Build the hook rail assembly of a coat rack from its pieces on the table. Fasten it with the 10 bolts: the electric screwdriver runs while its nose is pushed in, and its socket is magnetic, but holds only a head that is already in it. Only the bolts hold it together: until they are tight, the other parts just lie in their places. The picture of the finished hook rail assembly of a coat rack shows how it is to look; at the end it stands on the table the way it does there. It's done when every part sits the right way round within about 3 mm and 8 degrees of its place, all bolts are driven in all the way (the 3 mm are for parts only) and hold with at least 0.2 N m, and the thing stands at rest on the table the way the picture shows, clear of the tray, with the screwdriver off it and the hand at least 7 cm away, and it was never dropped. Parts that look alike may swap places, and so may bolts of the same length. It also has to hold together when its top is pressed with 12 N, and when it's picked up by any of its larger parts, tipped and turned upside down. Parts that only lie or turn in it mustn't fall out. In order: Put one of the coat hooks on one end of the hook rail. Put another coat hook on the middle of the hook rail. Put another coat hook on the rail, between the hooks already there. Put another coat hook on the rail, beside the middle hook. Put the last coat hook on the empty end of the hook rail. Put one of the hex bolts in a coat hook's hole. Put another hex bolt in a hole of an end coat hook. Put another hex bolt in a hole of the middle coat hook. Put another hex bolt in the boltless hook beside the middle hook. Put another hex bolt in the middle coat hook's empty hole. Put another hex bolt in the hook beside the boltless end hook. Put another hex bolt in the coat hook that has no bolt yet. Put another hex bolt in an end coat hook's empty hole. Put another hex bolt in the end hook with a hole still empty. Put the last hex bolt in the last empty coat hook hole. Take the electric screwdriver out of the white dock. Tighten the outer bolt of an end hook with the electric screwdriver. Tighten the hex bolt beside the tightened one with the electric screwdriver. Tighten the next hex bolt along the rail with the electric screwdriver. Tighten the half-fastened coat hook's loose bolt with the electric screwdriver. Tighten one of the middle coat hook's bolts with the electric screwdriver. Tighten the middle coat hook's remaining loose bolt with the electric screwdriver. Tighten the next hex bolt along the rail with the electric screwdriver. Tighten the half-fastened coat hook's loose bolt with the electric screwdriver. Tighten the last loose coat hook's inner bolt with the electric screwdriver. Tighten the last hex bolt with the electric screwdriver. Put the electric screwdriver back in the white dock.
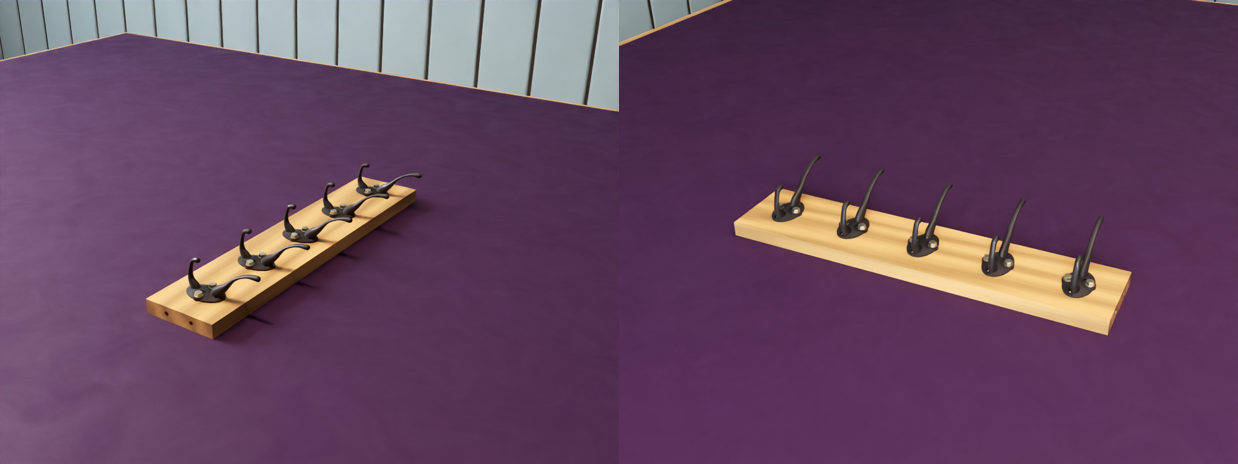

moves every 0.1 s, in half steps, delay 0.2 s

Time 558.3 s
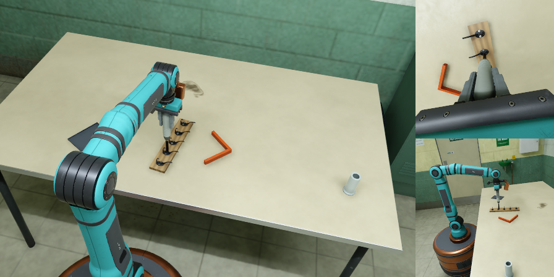C545 R472763524501600500406501533030

hold
hold
hold
hold
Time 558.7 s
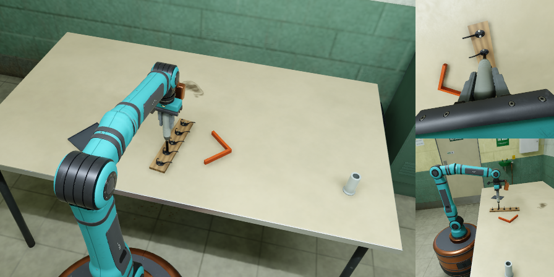C545 R472763524501600500406501533030

hold
hold
hold
hold
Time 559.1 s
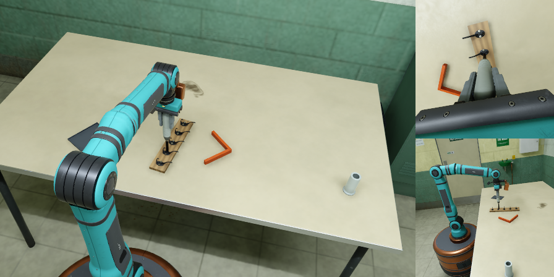C545 R472763524501600500406501533030

hold
hold
hold
hold
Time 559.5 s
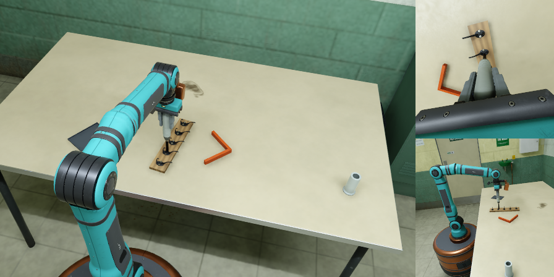C545 R472763524501600500406501533030

hold
hold
hold
hold
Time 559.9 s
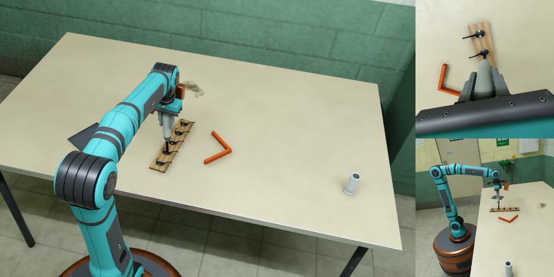C545 R472764524501600500406501533030

hold
hold
hold
hold
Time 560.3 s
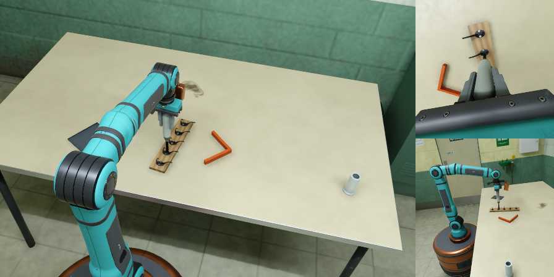C545 R472764524501600500406501533030

hold
hold
hold
hold
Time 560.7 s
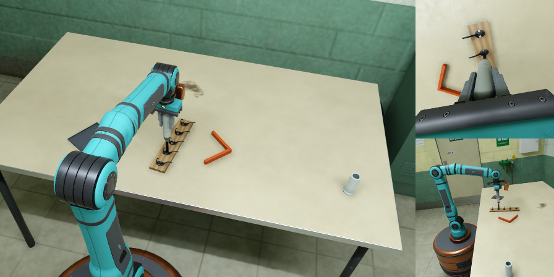C545 R472764524501600500406501533030

hold
hold
hold
hold
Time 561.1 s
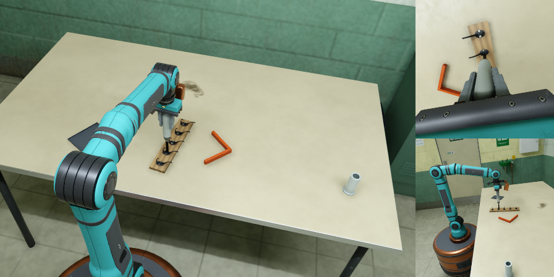C545 R472764524501600500406501533030

hold
hold
hold
hold
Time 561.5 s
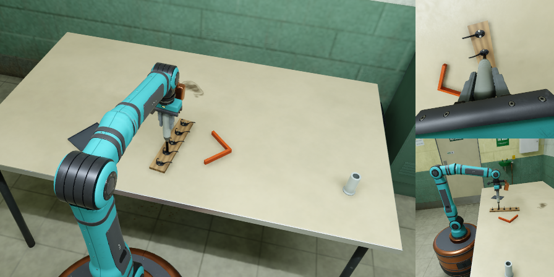C545 R472764524501600500406501533030

R499502498
R499498498
R499494498
R499494498
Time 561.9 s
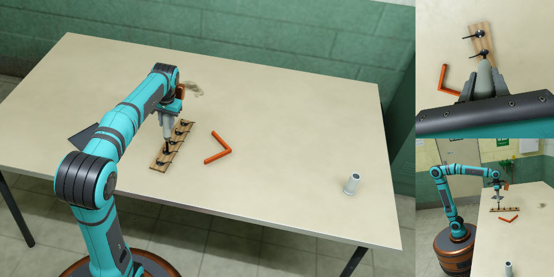C545 R472764524501600500406501533030

R499496498
hold
R499504498
R499506498
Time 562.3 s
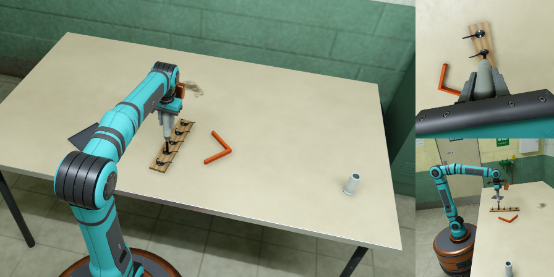C545 R472763524501600500406501533030

R499510498
R499510498
R499510498
hold
hold
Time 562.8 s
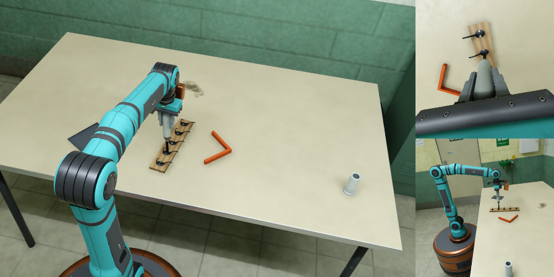C545 R472763524501600500405501532030

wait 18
R499504498
R502498499
R503492501499500503500
R502492506495500504500
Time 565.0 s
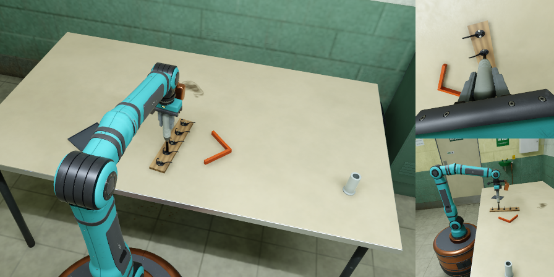C545 R472764524501600500406501533030

R505496513489500504500
R507500527479500507500
R512504540470500511500
R517508549462500513500
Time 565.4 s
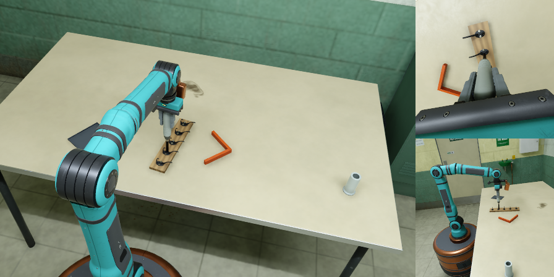C545 R472763525499600497406500533030

R519512555459500515500
R518514551462500513500
R515514543468500511500
R510508528480500509500
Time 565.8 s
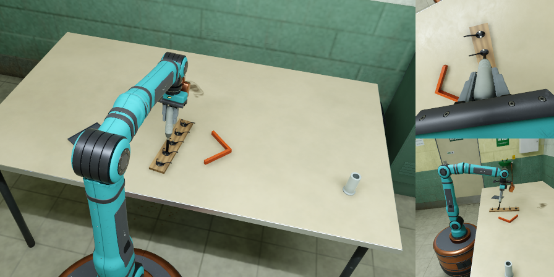C545 R474764532492597477405500533030

R505502515
R501490504
R499480496506500498500
R495470487509500497500
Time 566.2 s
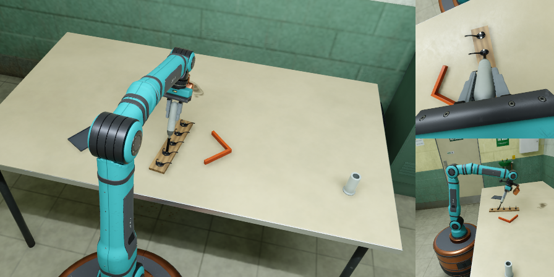C545 R476766538487591461405500532030

R493460481515500495500
R491452475523500492500
R491450475528500490500
R494454483532500489500
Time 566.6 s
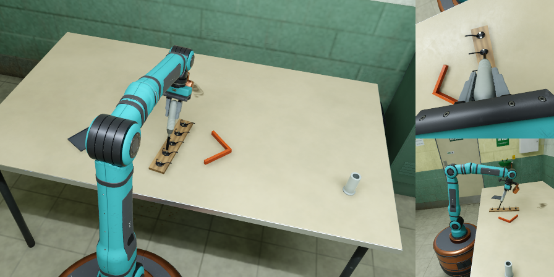C545 R476762537488593465405500533030

R499464492534500488500
R502476499534500488500
R503486501532500489500
R503492501528500490500
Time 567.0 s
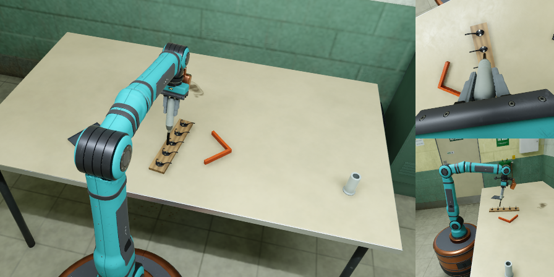C545 R475756534494598481405500533030

R501494502523500492500
R501498502
R501500504
hold
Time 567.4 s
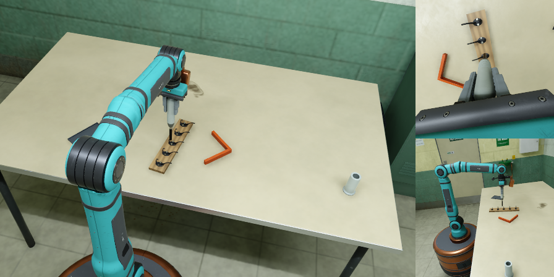C545 R475754535499600497406501533030

R502500499
hold
hold
hold
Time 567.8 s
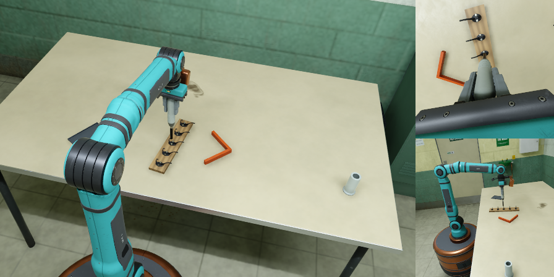C545 R475755535500600499406501533030

hold
hold
hold
hold
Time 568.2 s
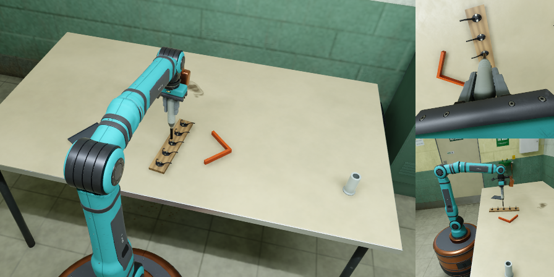C545 R475755535500600499406501533030

hold
hold
hold
hold
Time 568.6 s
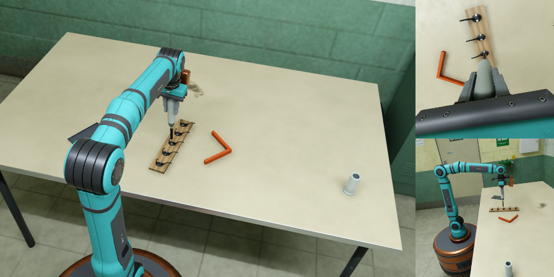C545 R475755535500600499406501533030

hold
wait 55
R499498496502500499500
R498504494
R497510492
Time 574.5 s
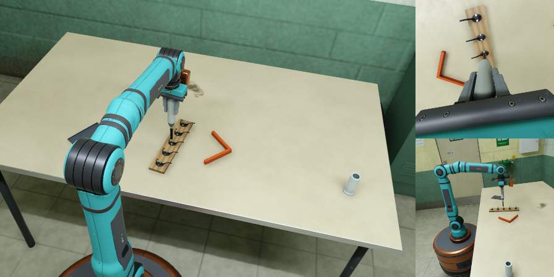C545 R475755535500600499406501533030

R498516494
R501520496
R501520497
R501518497
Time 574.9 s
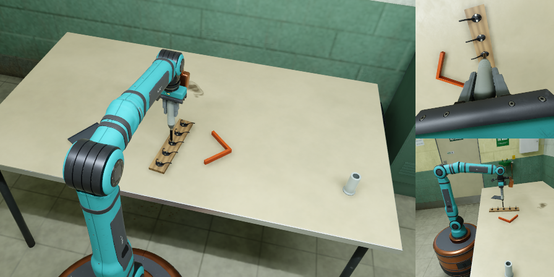C545 R475757535501600500406501533030

R499514496
R499512496
R499512496
R499510498
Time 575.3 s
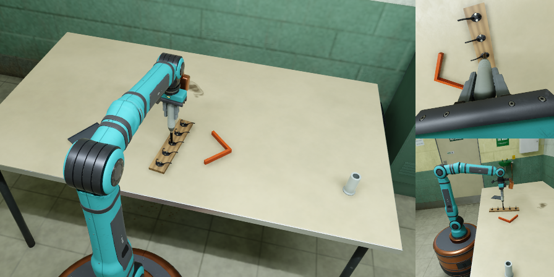C545 R475761535501600500406501533030

R500514500
R500514500
R499516498
R499514498
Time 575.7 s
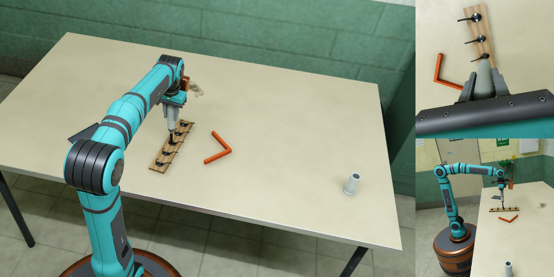C545 R475762534501600499406501533030

R501512497
hold
hold
R499514498
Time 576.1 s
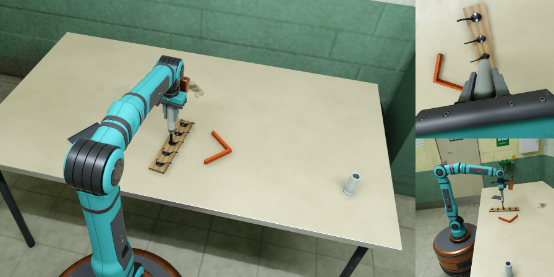C545 R475763534501600500406501533030

hold
hold
hold
hold
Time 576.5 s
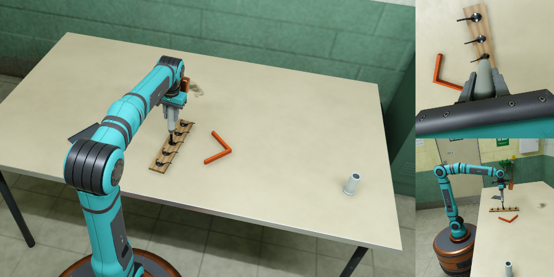C545 R475763534501600500406500533030

hold
hold
hold
hold
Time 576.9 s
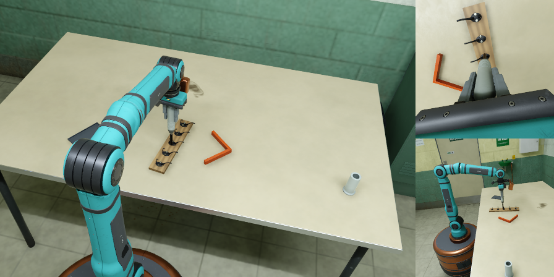C545 R475763534501600500406501533030

hold
hold
hold
hold
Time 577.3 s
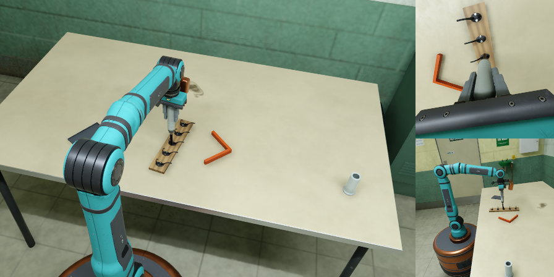C545 R475763534501600500406501533030

hold
hold
hold
hold
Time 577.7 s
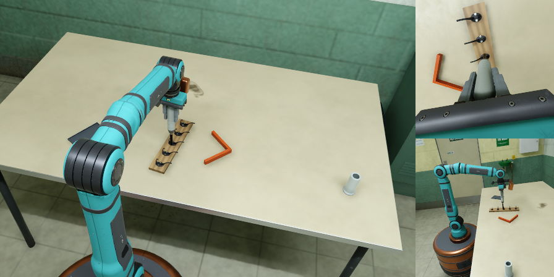C545 R475763534501600500406501533030

hold
hold
hold
hold
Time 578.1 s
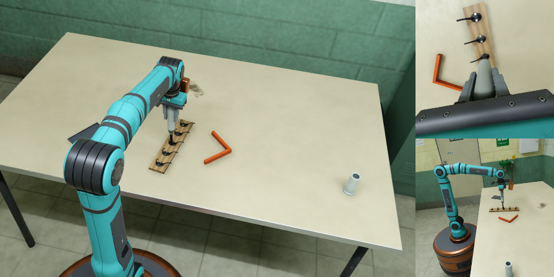C545 R475764534501600500406501533030

hold
hold
hold
hold
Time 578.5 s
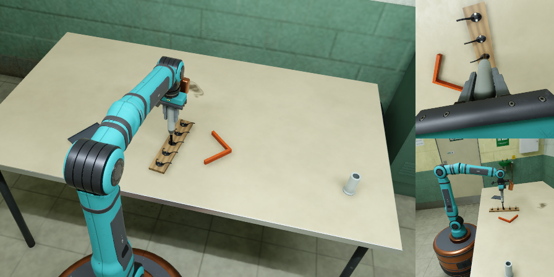C545 R475764534501600500406501533030

hold
hold
hold
hold
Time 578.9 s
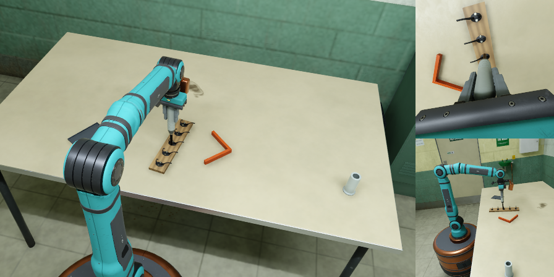C545 R475764534501600500406501533030

hold
hold
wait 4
R500504500
R500500500
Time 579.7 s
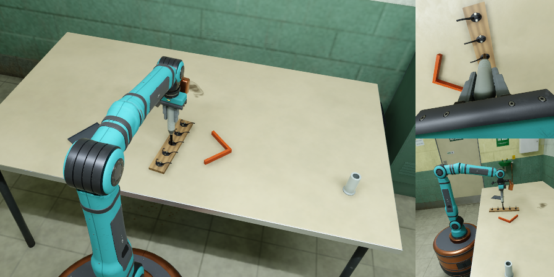C545 R475764534501600500406501533030

R499496498
R499494498
hold
R499496498
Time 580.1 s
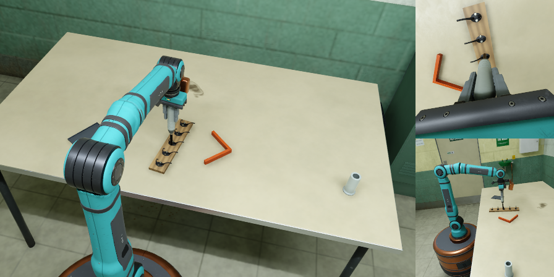C545 R475763534501600500405501533030

R499500498
R499504498
R499508498
R499512498
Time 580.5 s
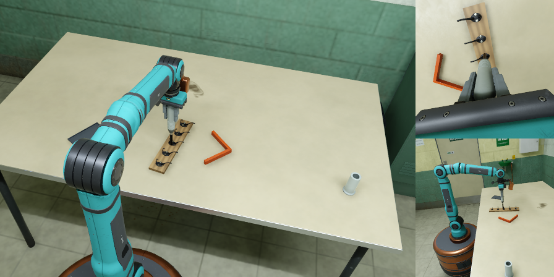C545 R475763534501600500406501533030

R499512498
hold
hold
R500508500
